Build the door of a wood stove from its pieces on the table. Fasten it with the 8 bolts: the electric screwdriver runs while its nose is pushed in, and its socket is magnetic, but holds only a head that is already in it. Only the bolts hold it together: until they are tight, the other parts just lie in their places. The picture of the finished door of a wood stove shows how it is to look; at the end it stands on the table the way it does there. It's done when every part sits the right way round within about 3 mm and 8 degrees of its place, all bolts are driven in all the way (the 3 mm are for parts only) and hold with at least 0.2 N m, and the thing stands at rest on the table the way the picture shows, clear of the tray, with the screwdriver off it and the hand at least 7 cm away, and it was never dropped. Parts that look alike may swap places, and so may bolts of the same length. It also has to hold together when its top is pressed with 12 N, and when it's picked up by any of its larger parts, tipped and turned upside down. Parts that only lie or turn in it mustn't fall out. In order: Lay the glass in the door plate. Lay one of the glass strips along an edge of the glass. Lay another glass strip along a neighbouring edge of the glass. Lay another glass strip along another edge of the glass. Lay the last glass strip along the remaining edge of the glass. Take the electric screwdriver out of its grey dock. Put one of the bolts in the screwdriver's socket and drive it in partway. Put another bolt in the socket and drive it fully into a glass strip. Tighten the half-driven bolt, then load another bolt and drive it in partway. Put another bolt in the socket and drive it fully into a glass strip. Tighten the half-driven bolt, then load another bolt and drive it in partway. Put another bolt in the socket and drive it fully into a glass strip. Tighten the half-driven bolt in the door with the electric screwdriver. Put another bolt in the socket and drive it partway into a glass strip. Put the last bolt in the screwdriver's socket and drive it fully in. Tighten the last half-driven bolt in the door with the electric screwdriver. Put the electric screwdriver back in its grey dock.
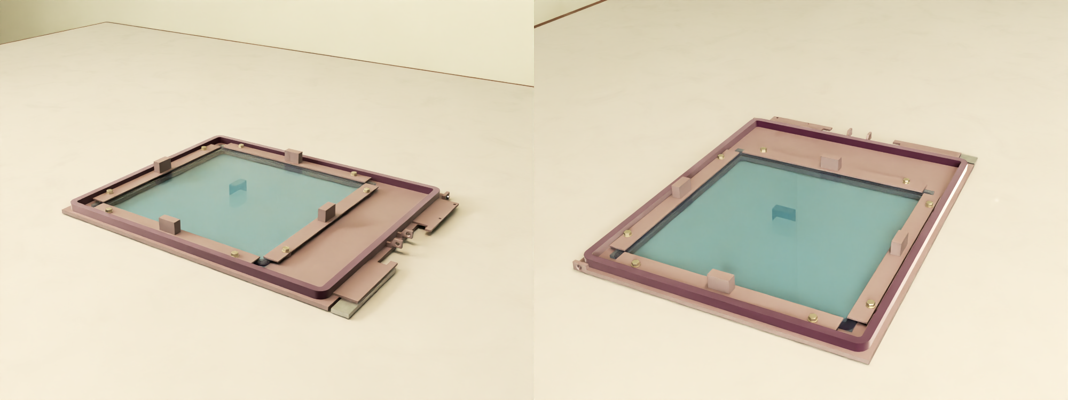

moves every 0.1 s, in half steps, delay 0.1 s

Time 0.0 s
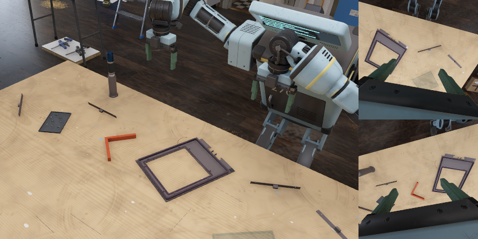C536 R489668569500600500581500441110e515628641 L582664494500600500581500441110e643643462

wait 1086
B502496500
B506488500
B510480500
B513474500
B515470500
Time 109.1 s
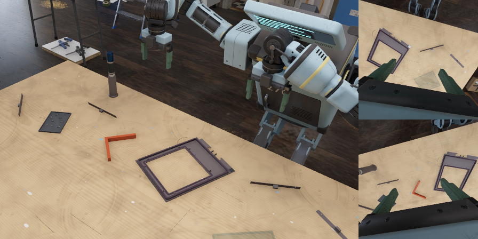C536 R485668570499600500581500441110e510628642 L578663495500600500581500441110e638643462

B516468500
B516469500
B514473500
B511478500
B508485500
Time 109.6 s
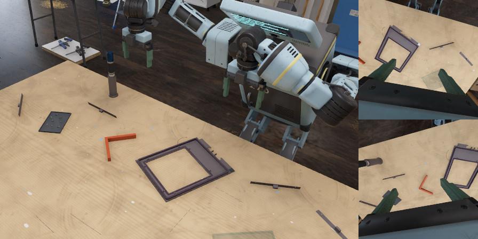C536 R464669574500600500580500441110e492628645 L557664499501600500581499441110e620643465

hold
hold
hold
hold
hold
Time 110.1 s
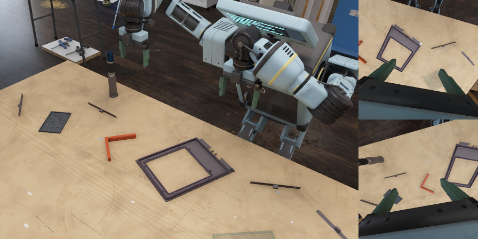C536 R463668574500600500581500441110e488628645 L556664499500600500581500441110e616643466

hold
hold
hold
hold
hold
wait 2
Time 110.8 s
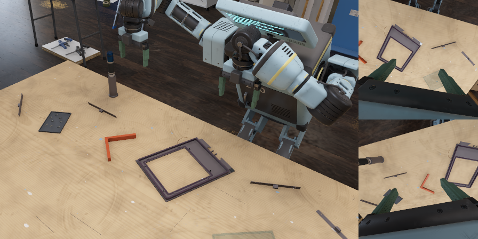C536 R462668574500600500581500441110e488628645 L555664499500600500581500441110e616643466

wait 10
L501506491500502500460
L503516476498506501460e522496489
L503530457499510503460e539488483
L505544437497516503460e554484479
L507554424497520503460e558486479
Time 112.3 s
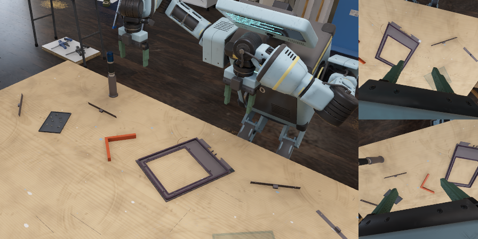C536 R462669574500600499580500441110e488628645 L555667494500600499578500437073e620642464

L508556418497522503468e557494480
L509562415497522503500
L506560414495522506500
L506562414495522506500
L506562414495522506500
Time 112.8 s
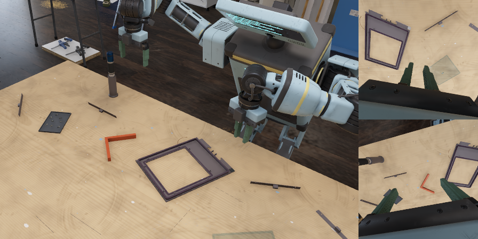C536 R462668574500600499581500441110e488629645 L558684470495600496562500422026e633645458

L506560414497522505500e531534486
L506560414497522505500
L506558414495522506500
L506560414495522506500
L506560414497522505500
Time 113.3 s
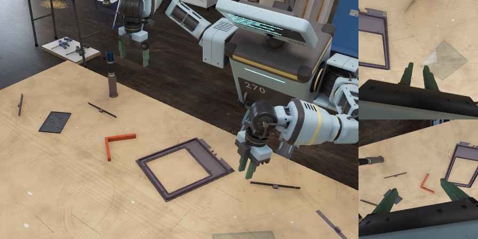C536 R462668574500600499581500441110e488629645 L559701447490599495545500411026e641656454

L506562414497522505500
L506560414497522505500
L507560416497522505500
L506558418497522505500
L504558419497520505500
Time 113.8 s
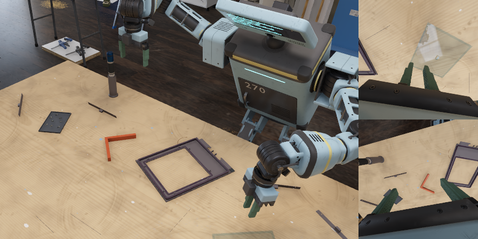C536 R462668574500600500581500441110e488629645 L561716426485599496528501404026e642665454

L504556425498518507500
L503552436498518507500
L503546451497514505500
L500542468499508503500
L498536482498504501500
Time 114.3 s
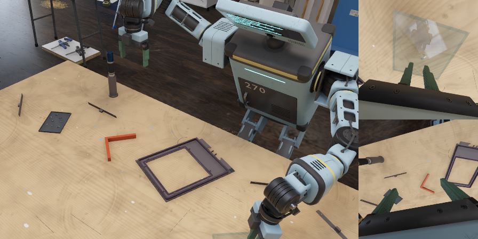C536 R462668574500600500581500441110e488629645 L563730407480598498511500401026e635674455

L498528492
L497518499
hold
hold
hold
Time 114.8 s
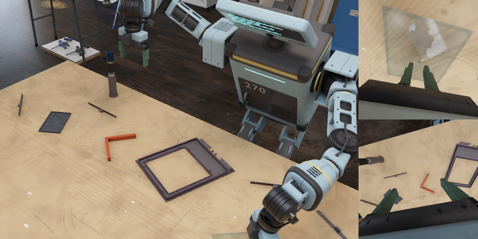C536 R462668574500600500581500441110e488629645 L563737405479598498509500400026e632677457

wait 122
L502510499
L504524499
L503532497
L501528497
L502522499
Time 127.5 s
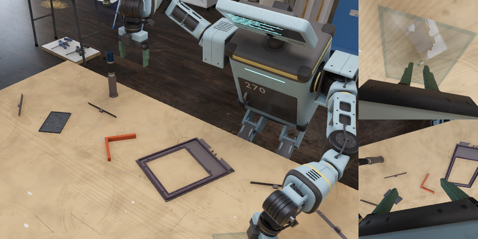C536 R462668574500600500581500441110e488629645 L563740405479598498509500400026e631679457

L502520499
L500514500
hold
hold
L500500500500500500474
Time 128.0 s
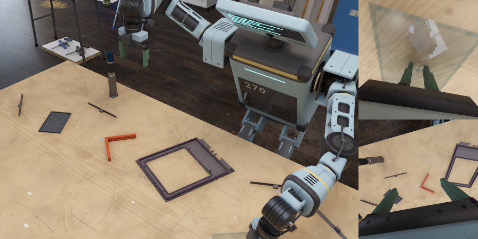C536 R462668574500600500581500441110e488629645 L563745404479598498509500400026e631681458

hold
hold
hold
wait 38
L500486500
L500462500
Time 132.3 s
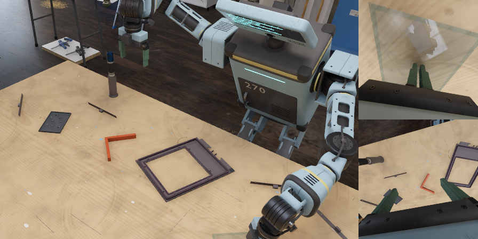C536 R462668574500600500581500441110e488629645 L563745404479598498509500400007e631681458

L490442516500506500500e514466491
L477436541500514500500
L462452567498522501500
L451476585498528501500
L446492593498530501500
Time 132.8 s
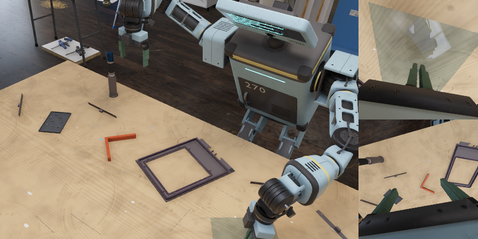C536 R462668574500600500580500441110e488628645 L559733412479598499500499400007e634675456

L444496595498530501500e485498505
L445496597498532501500
L445494599498532501500
L445496599498532501500
L443494598498532501500e461496515
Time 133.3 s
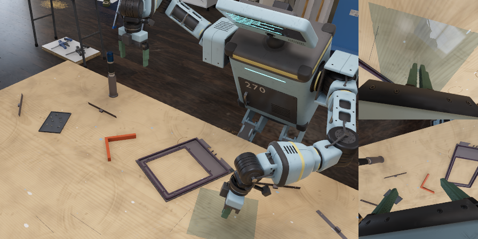C536 R462668574500600500580500441110e488628645 L544732438479598503471496404007e630675457

L445496597496532501500
L445494597497532503500
L445496597499530503500
L444496595499530503500e443496531
L444496595499532503500
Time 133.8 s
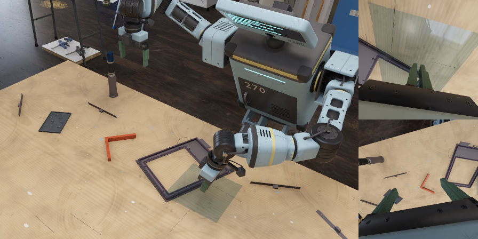C536 R462668574500600500581500441110e488629645 L529731464479598506445494417007e617676462

L442496596499532503500
L445500597498530501500
L448496594497530503500
L455498583499526503500e449496544
L461504569499522503500
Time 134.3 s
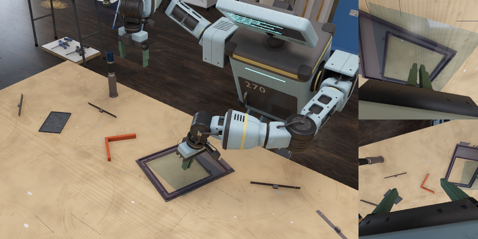C536 R462669574500600500580500441110e488628645 L514731490480597511423491437007e601676474

L471516549499516503500
L484532528501510502500
L493536511
L497530503
L501516502
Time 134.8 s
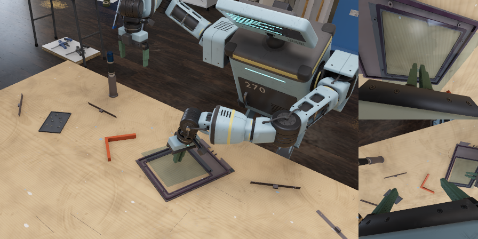C536 R462668574500600500581500441110e488628645 L507736502480597513415490448007e594679482

hold
hold
L500498500
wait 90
L500500500
L501504497498502501500
L503506497
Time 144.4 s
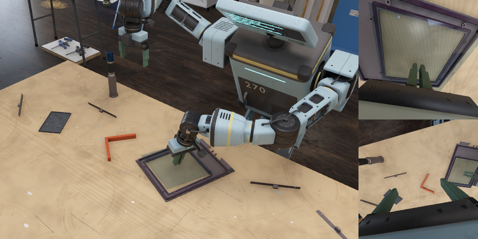C536 R462669574500600500581500441110e488628645 L507739502480597513416490447007e594680482

L503504497
L502504499
L502504499
L502504499
hold
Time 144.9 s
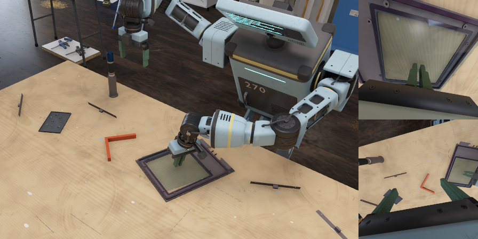C536 R462669574500600500581500441110e488628645 L508741502480597513415489448007e594681482

L502500499
L503498501
L504498501
L504500501
L503502501501500497500
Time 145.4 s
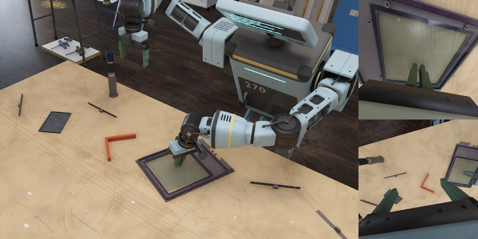C536 R462669574500600500581500441110e488628645 L508741502480597512415489448007e595681481

L503504501503500495500
L503506501504500492500
L503506501506500492500
L503506501504500492500
L503506501504500492500
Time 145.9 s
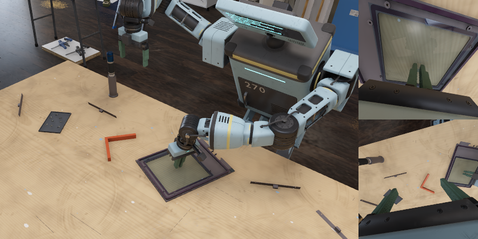C536 R462669574500600500580500441110e488628645 L508742501483598515415493448007e593682483

L503506501504500492500
L501504502
L500502500501500497500
L500502500
hold
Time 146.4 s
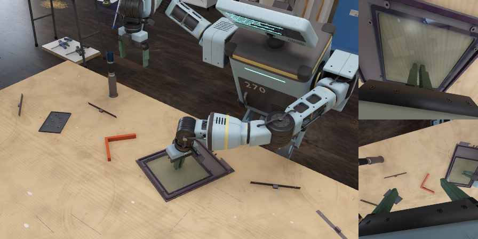C536 R462669574500600500581500441110e488628645 L508744501489598518415499448007e591682486

hold
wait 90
L500502500500500500519
hold
hold
hold
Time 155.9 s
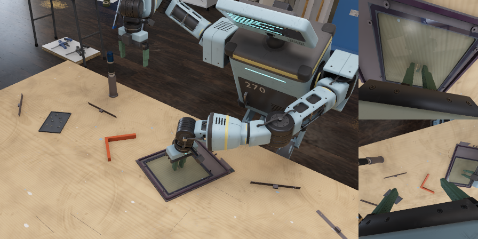C536 R462668574500600500581500441110e488628645 L508744501489598518415500448020e591683486

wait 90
L500496500
L500480500
L502460499500500500486e501474489
L520448496499494498500
L544446486498486494500
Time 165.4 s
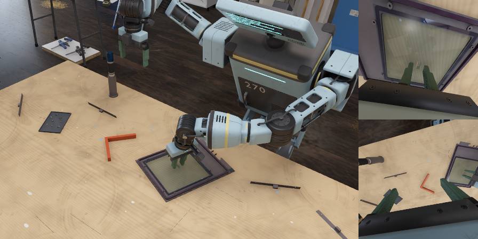C536 R462669574500600500581500441110e488628645 L508741501489598518415500448026e591680485

L571462478499478492500
L590484473501472489500e569490432
L600496472502470487500
L602498472502468487500
L602500472504468486500
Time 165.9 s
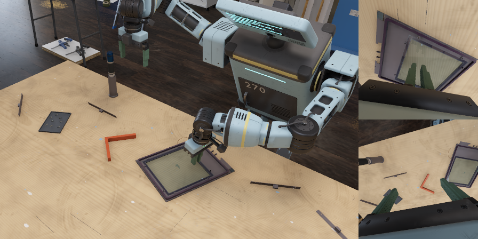C536 R462669574500600499581500441110e488628645 L527732496493599515428505431012e606676470

L604500471504468486500e584496452
L604500469504468486500
L602500470505468488500
L600500472507468487500
L600500472507470487500e591496475
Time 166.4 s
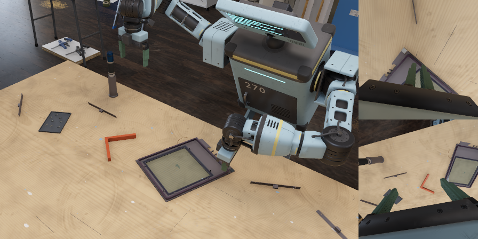C536 R462668574500600499581500441110e488629645 L555731488499599517452514413012e629676457

L597500474507470487500
L593500475507470489500
L582502480506474492500
L570506484506478492500
L550516492505484494500
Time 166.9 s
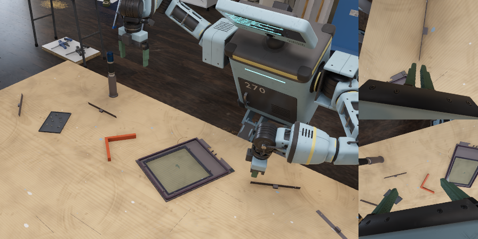C536 R462668574500600499581500441110e488629645 L580731482502597522479522405012e654675453

L533524498503492495500e530504503
L516526503501496497500
L506520505
L501514504
hold
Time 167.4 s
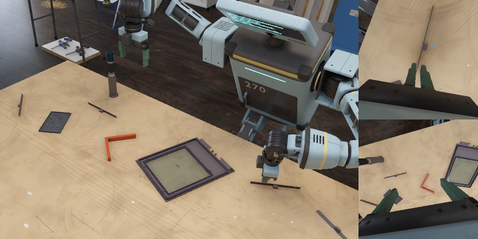C536 R462669574500600500580500441110e488628645 L588737481503597525488525404012e662677454

hold
hold
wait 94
L501510502
L504526505
L506532506
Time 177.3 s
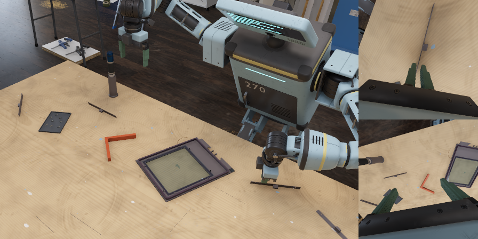C536 R462668574500600500581500441110e488628645 L588739482503597525488525404012e662678454

L504526505
L501520504
L501518504
L501514504
hold
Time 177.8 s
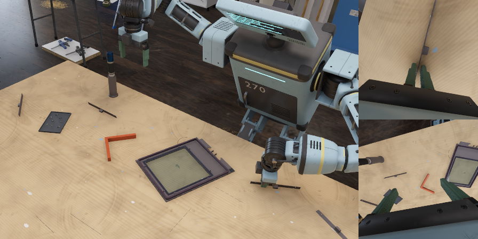C536 R462668574500600500581500441110e488628645 L589745483503597525488525404012e662681454

hold
L500500500500500500488
hold
hold
hold
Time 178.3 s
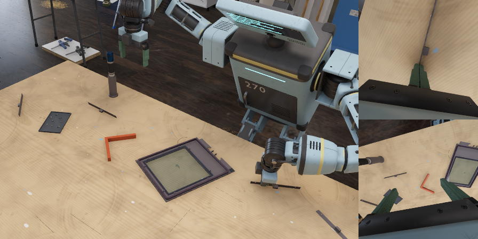C536 R462668574500600500581500441110e488628645 L589745483503597525488525404000e662682454

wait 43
Re508490499
Re514478498 Le497494499
R500498500500500500460e516474499
R508496499497496503460 L500492500
R522494497491488505460 L500480500
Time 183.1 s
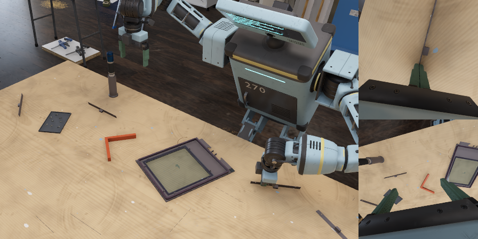C536 R462668574500600500581500441110e490625645 L589745483503597525488525404000e662681454

R541490496486478509460 L498462501500502500500
R554488493479468513460 L498452501
R571486486471458513466 L494448506500512500500
R585488477462450514500 L483448514496524499500
R592494467457444511500 L474452523494536500500
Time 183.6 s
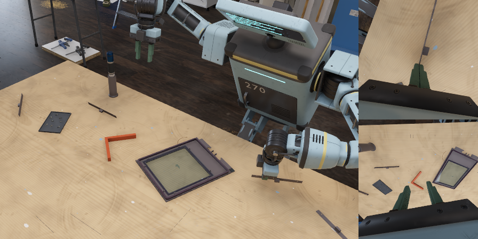C536 R472666573493599486590500457043e491634654 L588737483503597525486525404000e661677453

R595500455454438506500 L467456527494546502500e441474498
R594508445452436501500 L464462530493552504500
R590514440450438495500 L461464529493554504500
R584522434450438489500 L460464532493554504500
R578528427453438484500e484614457 L460464532493554504500
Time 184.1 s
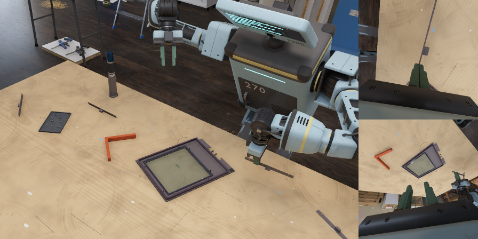C536 R499666560509581442599500516030e483665655 L579724491510598515445518419000e645671453

R572536423456440480500 L460462532494554506500
R563540421461442477500 L460462532496554508500e444470516
R554544420464446474500 L460462532496552508500
R548548420468448472500 L462466531496550508500
R542554420474452471500 L463470529498546507500
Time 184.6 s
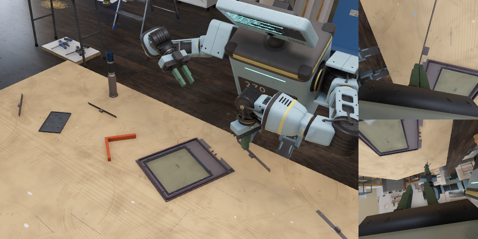C536 R518675540557549434576501565030e481692639 L568714499509599505411510455000e629664457

R533554420478456471500 L464470526498542507500
R528556422483458472500 L470472524498540507500
R523556426485460473500 L472476524500536506500
R518552431488466475500 L475478521499530504500
R514546437491470478500 L478482517499528504500
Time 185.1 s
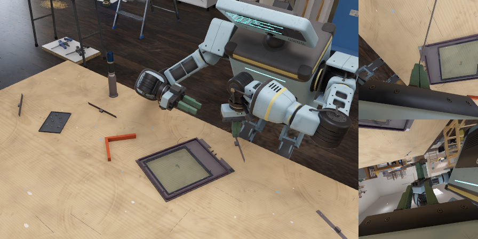C536 R526690519589518458542500591030e490717608 L559706507504600501400504493000e619660461

R517540446494476481500 L480484517499524504500
R521532453498480486500 L483486514501520504500
R527524466499486490500 L487486511501518504500
R537514478498494494500 L490490507501514502500
R536506489499498498500 L492494507501508502500
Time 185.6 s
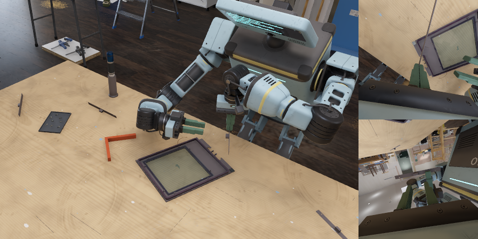C536 R532700505598500479521500598030e499722587 L554702511501600500401501515000e614659464

R527500493 L495496506501506502500
R515502495 L497496503
R506502498
hold
hold
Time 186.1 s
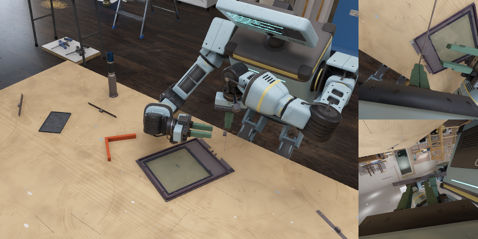C536 R538701503598499480520500598030e501724585 L553701512500600501402500520000e613658465

hold
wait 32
R508500499
R523500495
R536500493
R537498492499498498500
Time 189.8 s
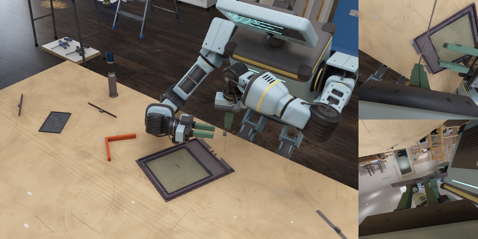C536 R541701502598500480520500598030e502725585 L553701512500600501402500519000e613658465

R534498494
R525500494
R520500496
R516500497
R512500498
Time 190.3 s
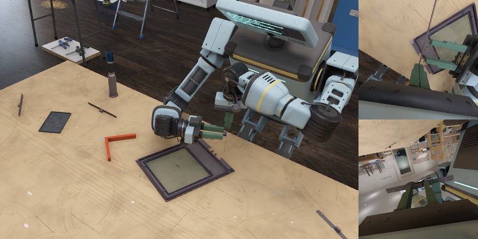C536 R549700501598499481519500598030e505726583 L553701512500600501402500519000e613658465

hold
R502500499
R500500500500500500470
hold
hold
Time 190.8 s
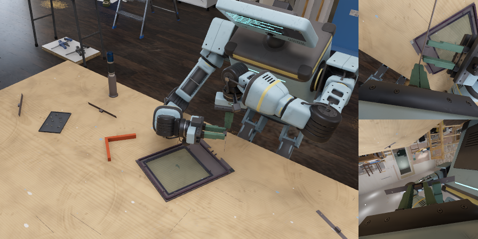C536 R550700501598499481519500598019e506727583 L553701512500600501402500519000e613658465

hold
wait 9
L500500500500500500514
L500500500500500500512
hold
hold
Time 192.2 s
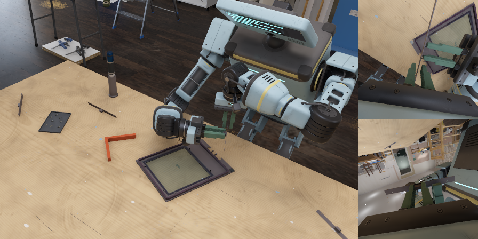C536 R550700501598499481519500598017e506727583 L553701512500600501402500520012e613658465

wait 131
Re492498501
Re477488505 Le500492500
Re462474512
Re454464515
Re456462512
